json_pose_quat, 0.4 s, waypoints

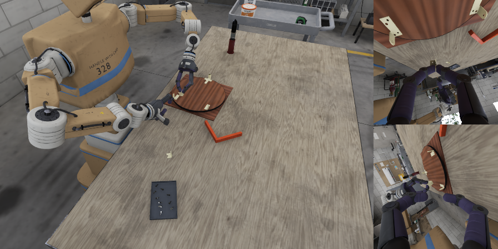R 402 -60 141, 14 87 -47, -37 -40 -84, 28, tips 0 -23 130, 0 22 131. L 405 97 116, 6 -71 -71, 96 -15 24, 0, tips 0 7 145, 0 -6 146. Base. Camera 758 -760 824, -25 65 -71, 93 37 1
{"right": {"position": [0.402, -0.060, 0.141], "rotation": [0.513, -0.834, 0.199, 0.040], "gripper": 0.028, "thumb": [0.000, -0.023, 0.130], "index": [0.000, 0.022, 0.131]}, "left": {"position": [0.405, 0.097, 0.116], "rotation": [0.324, 0.731, 0.564, -0.206], "gripper": 0.000, "thumb": [0.000, 0.007, 0.145], "index": [0.000, -0.006, 0.146]}, "base": [0.000, 0.000, 0.000]}

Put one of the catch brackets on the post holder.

{"right": {"position": [0.403, -0.060, 0.141], "thumb": [0.000, -0.022, 0.130], "index": [0.000, 0.021, 0.131]}, "left": {"position": [0.410, 0.151, 0.108], "rotation": [0.181, 0.513, 0.796, -0.264], "thumb": [0.000, -0.003, 0.141], "index": [0.000, 0.008, 0.139]}, "base": [0.000, -0.001, 0.000]}
